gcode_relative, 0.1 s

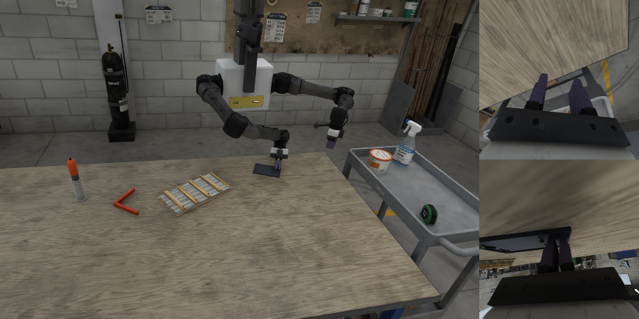R 417 99 24, 54 -21 -81, 37 93 1, 6. L 465 371 169, 0 0 -100, -73 68 0, 39. Base. Camera 1700 -562 969, -80 27 -54, 28 96 6

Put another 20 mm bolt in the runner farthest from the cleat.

T1 G91 G1 X0.0 Y0.0 Z0.0 A0.0 B0.0 C0.0 S3.2
